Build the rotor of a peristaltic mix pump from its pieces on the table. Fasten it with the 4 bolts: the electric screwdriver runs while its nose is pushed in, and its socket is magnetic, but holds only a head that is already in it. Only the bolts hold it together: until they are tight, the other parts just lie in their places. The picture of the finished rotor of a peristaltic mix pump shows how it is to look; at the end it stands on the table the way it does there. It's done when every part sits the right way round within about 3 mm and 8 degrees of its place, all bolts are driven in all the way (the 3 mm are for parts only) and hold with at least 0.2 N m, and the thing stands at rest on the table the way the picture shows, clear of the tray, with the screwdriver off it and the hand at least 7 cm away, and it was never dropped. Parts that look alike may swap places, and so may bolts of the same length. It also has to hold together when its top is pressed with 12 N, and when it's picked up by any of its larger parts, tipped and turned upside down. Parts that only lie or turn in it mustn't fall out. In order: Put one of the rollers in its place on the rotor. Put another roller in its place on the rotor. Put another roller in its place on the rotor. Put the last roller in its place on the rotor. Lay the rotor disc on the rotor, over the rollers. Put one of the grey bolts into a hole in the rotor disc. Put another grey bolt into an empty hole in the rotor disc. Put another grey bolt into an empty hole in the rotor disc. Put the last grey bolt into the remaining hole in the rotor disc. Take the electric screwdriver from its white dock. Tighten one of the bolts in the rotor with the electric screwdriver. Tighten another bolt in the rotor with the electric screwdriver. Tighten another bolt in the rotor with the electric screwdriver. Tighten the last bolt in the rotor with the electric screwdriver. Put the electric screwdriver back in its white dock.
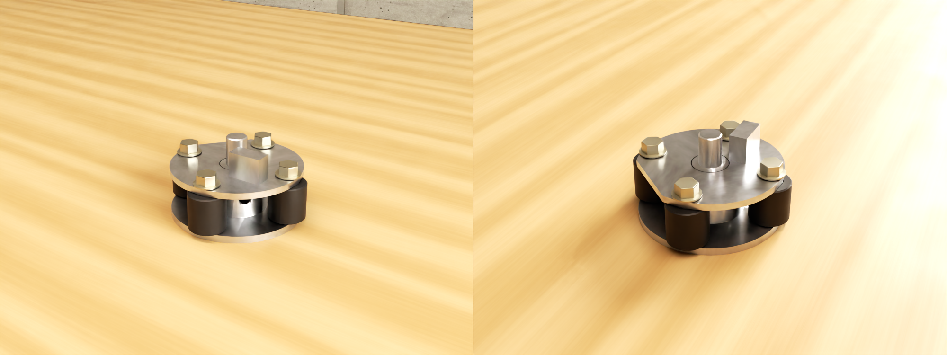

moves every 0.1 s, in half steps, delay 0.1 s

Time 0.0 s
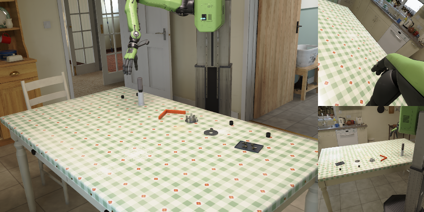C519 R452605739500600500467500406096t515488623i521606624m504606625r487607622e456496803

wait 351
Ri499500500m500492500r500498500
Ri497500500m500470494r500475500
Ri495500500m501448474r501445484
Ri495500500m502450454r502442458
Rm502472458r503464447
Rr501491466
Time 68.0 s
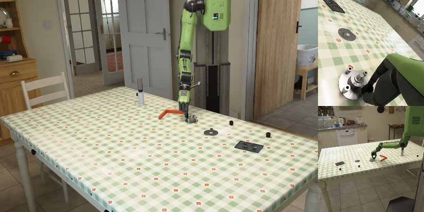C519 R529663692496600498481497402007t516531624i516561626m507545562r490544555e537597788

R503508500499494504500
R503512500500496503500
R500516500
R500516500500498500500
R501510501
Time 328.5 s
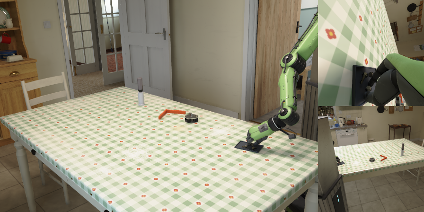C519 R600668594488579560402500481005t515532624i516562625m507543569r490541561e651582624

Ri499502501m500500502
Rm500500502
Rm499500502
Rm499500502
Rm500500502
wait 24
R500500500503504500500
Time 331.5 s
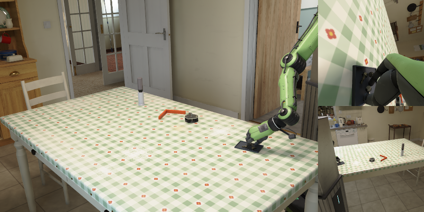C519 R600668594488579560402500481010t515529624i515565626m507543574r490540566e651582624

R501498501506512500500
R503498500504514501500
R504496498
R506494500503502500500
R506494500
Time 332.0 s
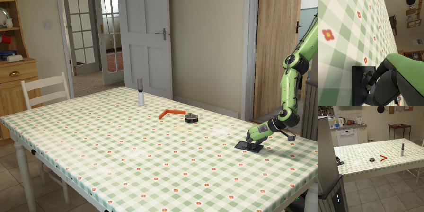C519 R600668594493578563401500488010t515529624i515565626m507543574r490540566e653582619

R504496498
hold
R497500500
R493504499497500500500
R494504497
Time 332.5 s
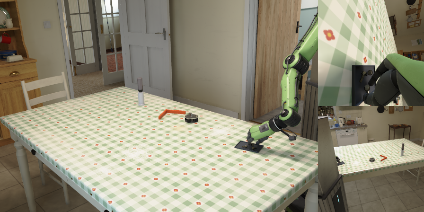C519 R601667594493577563401501488010t515529624i515565626m507543574r490540566e653582619

hold
R501502499
hold
hold
hold
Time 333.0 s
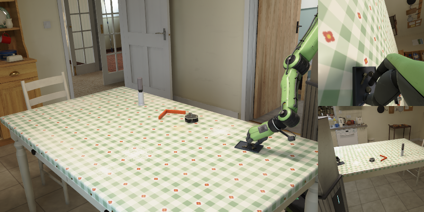C519 R600668594493578562401501488010t515529624i515565626m507543574r490540566e653582619

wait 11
Rt500504501i501493500
hold
Rt500504500i501493499
Rt500506500i501493500
Rt500503499i500497499
Rt500506498i501494497m500500498r500501499
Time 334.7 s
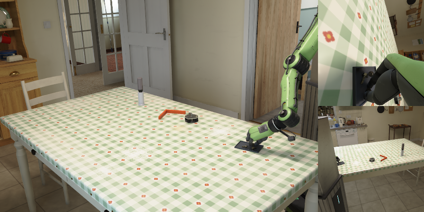C519 R600668594493578562401501488001t515534625i516556627m507543574r490540566e653582619

Ri501495497m500500497r500500497
Rt501507498i501494498m500500497
R500498500i501494499m500500497r500500497
R500496500m500500497
R500492500503500500500r500501498
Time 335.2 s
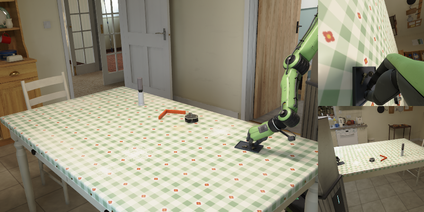C519 R600668594493578562401500488000t515535624i516556626m507543570r490540562e653582619

R500490500504500501500m500501498
R499490499
R500494500503500500500m500500499r500501499
hold
hold
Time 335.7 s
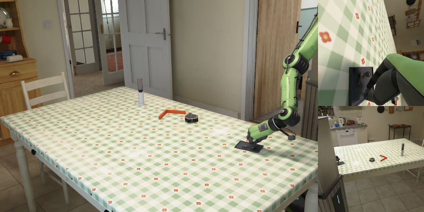C519 R600666594493576565401501488000t515535624i516556626m507544567r490542560e652582619

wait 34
R501494499
R501482496504498501500
R501468484506498503500
R503462462499496501500
R508462439489492503500
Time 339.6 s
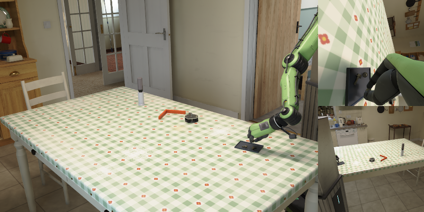C519 R600661591491575566401500487000t515535624i516556626m507544567r490542560e651580619

R515464423480490503500
R523470420476488502500
R529484426474486498500t502506499
R532500440474488495500
R527510460480492495500t501506499
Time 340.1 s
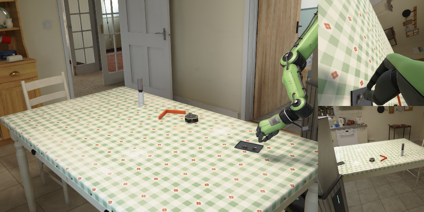C519 R605654573485585551403496478000t516535624i516556626m507544567r490542560e649579619

R518510478487496496500i501494498
R508506491493498499500
hold
hold
hold
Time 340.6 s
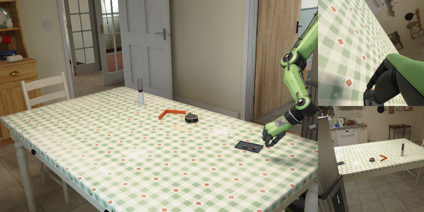C519 R609656566485590540404496474000t516534625i516555626m507544567r490542560e650580620

hold
B499500501
R504500496500498500500 B493500506
R510498490500496497500 B481500515
R518494481498494496500 B468499525
R524490478497494494500 B457499534
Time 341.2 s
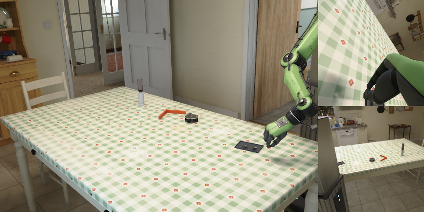C519 R611656565484590540404496471000t516534625i516555626m507544567r490542560e650580621

R526490478497492494500 B449498540
R525494480500492494500t500507498 B442498546
R522496480500494494500 B437497550
R515496487500496497500 B436497551
R510496493 B437497549
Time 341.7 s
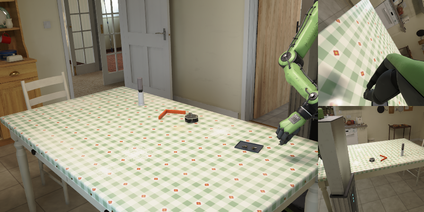C519 R628654569480591535414501449000t516535625i516555626m507544567r490542560e651581635

R501500499 B442497545
R493504502500502500500 B448498540
R485506507500504503500 B458498532
R476506510499506504500 B468499525
R473506511499506504500 B480499515
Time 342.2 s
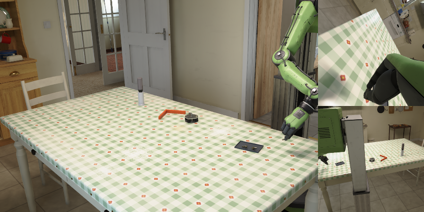C519 R633655580474591531422500437000t515535625i516555626m507544567r490542560e647581648

R466508515500508506500
R465508519502508507500 B498500494
R464508521500508506500 B498500484
R460508525499510507500 B495500473
R458508532499510507500 B492500463
